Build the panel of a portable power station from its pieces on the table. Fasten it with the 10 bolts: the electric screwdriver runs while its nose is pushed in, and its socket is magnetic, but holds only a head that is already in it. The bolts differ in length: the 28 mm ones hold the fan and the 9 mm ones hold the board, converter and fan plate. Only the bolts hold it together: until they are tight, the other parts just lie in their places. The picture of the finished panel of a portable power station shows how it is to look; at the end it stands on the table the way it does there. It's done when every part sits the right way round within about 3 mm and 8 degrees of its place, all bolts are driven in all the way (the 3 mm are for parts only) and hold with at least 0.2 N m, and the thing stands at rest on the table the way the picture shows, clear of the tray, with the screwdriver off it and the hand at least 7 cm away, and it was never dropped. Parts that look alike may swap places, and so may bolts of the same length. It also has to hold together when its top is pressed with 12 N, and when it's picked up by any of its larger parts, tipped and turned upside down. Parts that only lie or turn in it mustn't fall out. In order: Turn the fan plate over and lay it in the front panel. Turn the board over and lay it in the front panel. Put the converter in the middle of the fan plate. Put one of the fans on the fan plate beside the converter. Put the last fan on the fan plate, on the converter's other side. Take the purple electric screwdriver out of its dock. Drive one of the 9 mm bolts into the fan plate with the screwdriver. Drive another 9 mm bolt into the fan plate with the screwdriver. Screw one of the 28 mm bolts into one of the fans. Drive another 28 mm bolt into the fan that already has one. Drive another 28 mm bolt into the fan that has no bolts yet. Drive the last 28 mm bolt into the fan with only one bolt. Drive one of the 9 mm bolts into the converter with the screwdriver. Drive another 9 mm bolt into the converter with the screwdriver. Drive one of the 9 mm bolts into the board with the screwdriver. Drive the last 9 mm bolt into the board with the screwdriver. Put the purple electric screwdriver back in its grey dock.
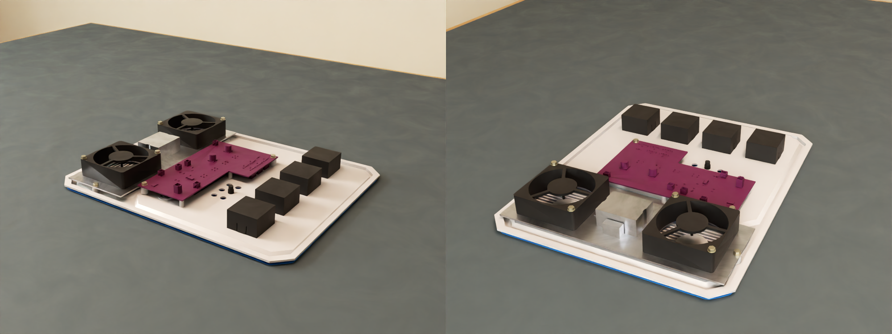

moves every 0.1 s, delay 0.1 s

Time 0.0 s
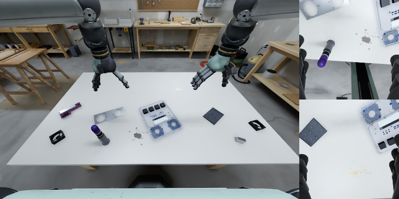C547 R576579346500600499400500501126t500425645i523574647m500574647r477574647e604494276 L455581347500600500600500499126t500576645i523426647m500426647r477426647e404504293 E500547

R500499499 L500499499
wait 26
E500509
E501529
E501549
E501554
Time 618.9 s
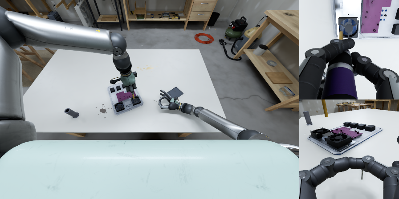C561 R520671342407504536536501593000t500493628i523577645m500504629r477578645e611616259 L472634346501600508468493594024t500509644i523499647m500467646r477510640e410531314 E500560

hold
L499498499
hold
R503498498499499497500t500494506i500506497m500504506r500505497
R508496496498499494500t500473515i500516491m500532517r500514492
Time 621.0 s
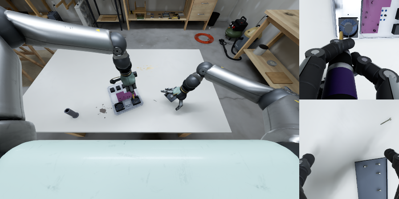C561 R542662335470595497435482574109t500435645i523602629m500562647r477603629e618579291 L472634346501600508468493594024t500509644i523499647m500467646r477510640e410531314 E500560

R495493502510466496500e490482517
R495492502510466496500
R496493502509465496500
R495494501508466496500e488485515
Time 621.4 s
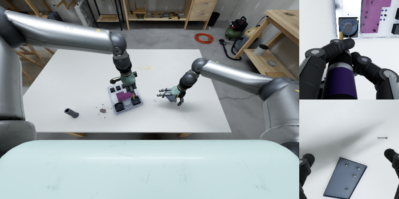C561 R541659336477597498406479528109t500435645i523602629m500562647r477603629e615574297 L472634346501600508468493594024t500509644i523499647m500467646r477510640e410531314 E500560

R496494502507466496500e488478517
R496493503506466496500
R496493503506466496500
R495493502506465496500e487485512
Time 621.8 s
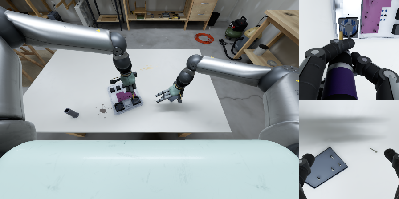C561 R539657338484599498404484475109t500435645i523602629m500562647r477603629e610566303 L472634346501600508468493594024t500509644i523499647m500467646r477510640e410531314 E500560

R496494502505465496500e486479514
R496493502504466496500
R496493502504466496500
R496492503504466496500
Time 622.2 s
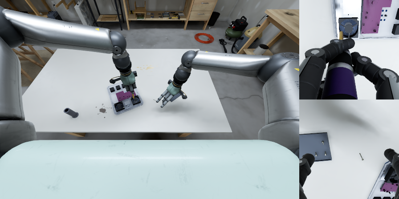C561 R538653339491600498430493429109t500435645i523602629m500562647r477603629e605558308 L472633346501600508468493594024t500509644i523499647m500467646r477510640e409530314 E500560

R496494502503465496500e483482511
R496494502502467496500e481476511
R496494501501471496500 Lr500501499
R497495500501476497500
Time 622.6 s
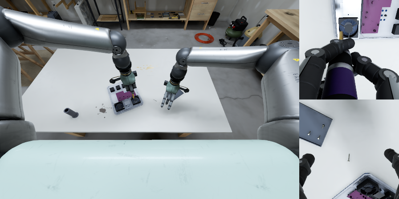C561 R536652341498600499474499404109t500435645i523602629m500562647r477603629e598552312 L472635346501600508468493594024t500509644i523499647m500467646r477510640e410531314 E500560

R499498499501482498500
R499497501501488499500
R499498500500494499500
hold
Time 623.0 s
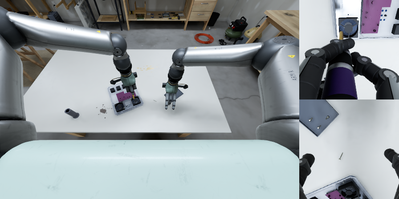C561 R536652341500600500498500400109t500435645i523602629m500562647r477603629e596551313 L472635346501600508468493594024t500509644i523499647m500467646r477510639e410531314 E500560

hold
R500499499
hold
hold
hold
hold
hold
hold
hold
hold
Lt500482491
hold
hold
hold
hold
Lr500500501
hold
hold
Lr500501499
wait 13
Rt500502500m500499500
R499500499501504500500t500505500m500495500
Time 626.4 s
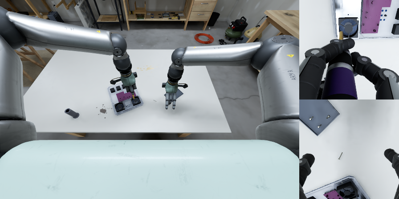C561 R536652341501600500498500400109t500435645i523602629m500562647r477603629e596551313 L472635346501600508468493594024t500509644i523499647m500467646r477510640e410531314 E500560

R498501499501510500500t500508500m500492500
R497503500500515500500t500510500m500490500
R496504501500519501500t500509500m500489500
R494506502501526501500t500507500m500489500e495507502
